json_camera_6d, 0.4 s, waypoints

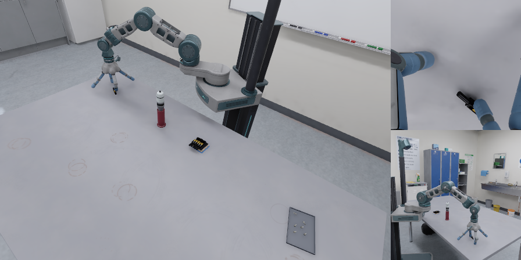R -522 -293 1399, -7 74 67, 47 61 -63, 84, tips 0 -52 158, 124 0 139, 0 52 157, -124 0 138. Base. Camera 785, 7 -74 -67
{"arm": {"position": [-0.522, -0.293, 1.399], "rotation": [0.878, -0.273, 0.393, 0.474, 0.612, -0.634], "gripper": 0.084, "thumb": [0.000, -0.052, 0.158], "index": [0.124, 0.000, 0.139], "middle": [0.000, 0.052, 0.157], "ring": [-0.124, 0.000, 0.138]}, "base": [0.000, 0.000, 0.000]}

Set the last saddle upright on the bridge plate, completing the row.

{"arm": {"position": [-0.512, -0.303, 1.388], "rotation": [0.874, -0.280, 0.397, 0.480, 0.614, -0.626], "gripper": 0.085, "thumb": [0.000, -0.052, 0.158], "index": [0.123, 0.000, 0.139], "middle": [0.000, 0.052, 0.157], "ring": [-0.124, 0.000, 0.139]}, "base": [0.000, 0.000, 0.001]}
